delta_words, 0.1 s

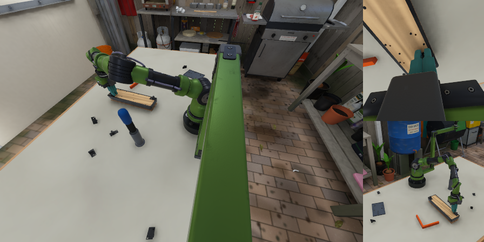R -412 472 594, -6 100 4, -53 0 -85, 5. Camera 540, 0 78 62, 100 0 0

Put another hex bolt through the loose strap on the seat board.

R left 1 down 4 near 1 close 5
